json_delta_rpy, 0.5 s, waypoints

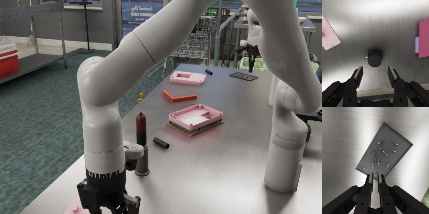R 224 -712 66, -1 0 -100, 11 -99 0, 10. L 410 745 105, 0 0 -100, -99 14 0, 58. Camera 152 1186 579, 29 -87 -39, -95 -32 0

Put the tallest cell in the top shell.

{"right": {"position": {"x": 0.9, "y": 3.1, "z": -14.4}, "rotation": {"roll": 0.1, "pitch": -0.1, "yaw": 0.4}}, "left": {"position": {"x": 0.6, "y": -2.5, "z": -15.9}}}
